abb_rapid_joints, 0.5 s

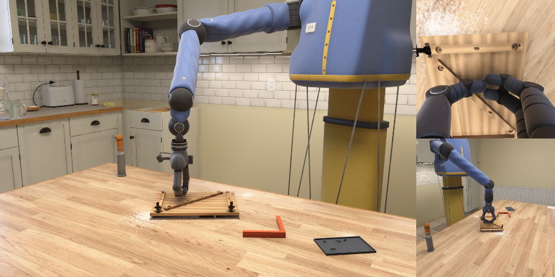R joints 82 10 -127 67 -51 6 -79, 845 -42 46, 0 0 -100, -62 -78 0, 0, tips 0 -10 159, 15 8 160, -15 6 159. Torso joints 927. Base. Camera 1505 1152 523, -54 -82 -19, -83 55 0
MoveAbsJ [81.7,9.6,-127.0,67.2,-51.4,5.8,-79.1], vmax, fine, tool0;
g_MoveTo 0.0;
Set_thumb [0.0,-10.4,158.7];
Set_index [15.2,7.9,160.2];
Set_middle [-15.2,6.3,159.3];
Set_torso [926.7];
Set_base [0.0,0.0,0.0];

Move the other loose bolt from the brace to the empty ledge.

MoveAbsJ [82.3,10.1,-126.7,68.9,-51.8,5.2,-78.4], vmax, fine, tool0;
Set_thumb [0.0,-9.4,158.2];
Set_index [15.2,6.2,159.3];
Set_middle [-15.2,6.5,159.5];
